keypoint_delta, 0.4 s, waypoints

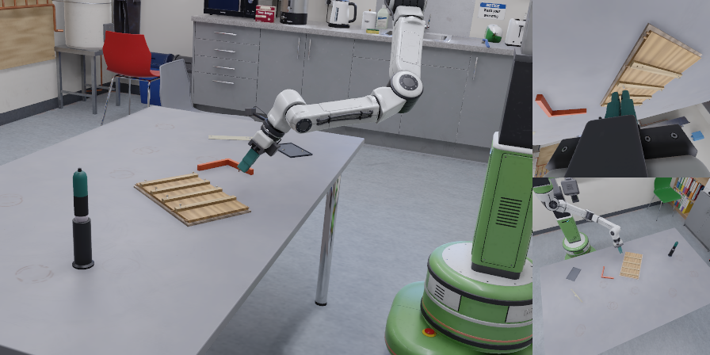R -25 578 1691, -53 84 7, -31 -12 -94, 6. Base. Camera 682, 2 34 94, 100 -7 0

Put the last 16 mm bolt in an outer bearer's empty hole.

R483530455499499497511506503 B500500500
